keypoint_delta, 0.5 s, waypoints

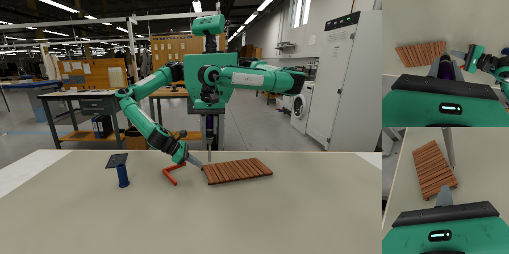R 20 423 707, 79 61 2, -5 9 -99, 0. L 64 258 675, 0 100 0, -99 0 10, 29. Base. Camera 515, -1 33 94, 100 4 0

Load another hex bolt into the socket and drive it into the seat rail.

R557533529472532485470529476 L563530517530501499472501505 B500500500
